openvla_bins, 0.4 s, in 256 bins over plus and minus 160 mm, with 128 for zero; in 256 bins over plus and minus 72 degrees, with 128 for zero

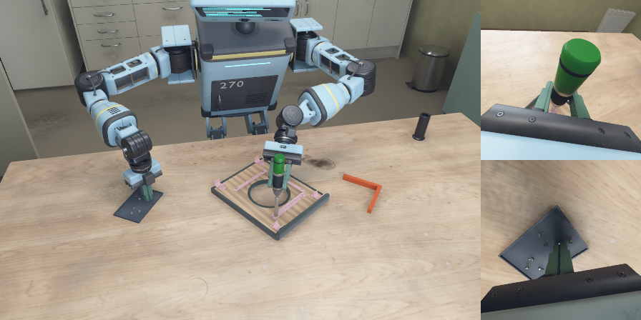R -308 120 1275, 2 80 60, 73 -42 54, 2. L 106 70 1095, -20 93 -30, -97 -14 21, 31. Base. Camera 876, -1 -80 -60

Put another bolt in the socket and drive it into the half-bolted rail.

128 121 121 128 128 128 1 128 129 129 128 128 128 0 128 128 128
